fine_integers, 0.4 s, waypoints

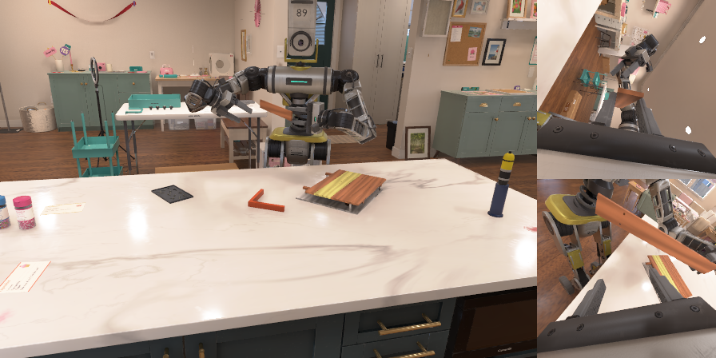R 371 -205 263, -42 75 -52, 49 67 56, 76. L 458 -2 289, -36 -93 1, 0 1 100, 34. Base. Camera 1919 107 559, -93 -12 -34, -14 99 2
37095,-20499,26300,-3868,-22661,-10063,7596,45769,-184,28929,15446,-2926,-2867,3440,0,0,0

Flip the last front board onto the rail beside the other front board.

36325,-16834,27688,1117,-21315,-14672,7596,45763,-176,28940,15431,-2917,-2874,2452,-28,3,-3
